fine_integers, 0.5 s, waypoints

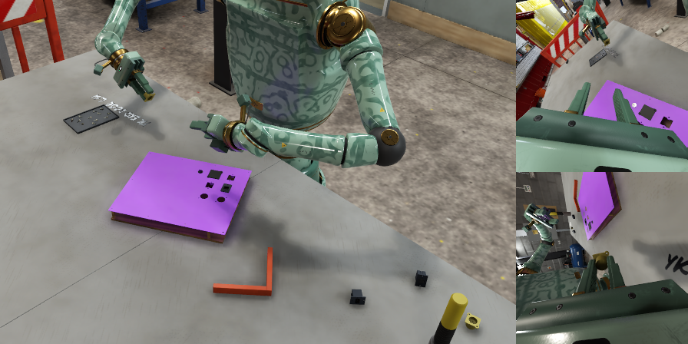R 354 -265 134, 0 89 -45, 23 -44 -87, 20. L 420 73 202, 0 -93 -37, -64 28 -71, 42. Base. Camera 1137 946 972, -57 -53 -63, -71 71 4
35404,-26537,13368,-20302,-2401,-1404,2012,42039,7325,20196,7971,-21859,14799,4232,0,0,0

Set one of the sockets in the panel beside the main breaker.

38571,-15705,15542,-15919,-4111,-3839,25,42087,3805,19235,8185,-21371,14825,4232,0,0,0
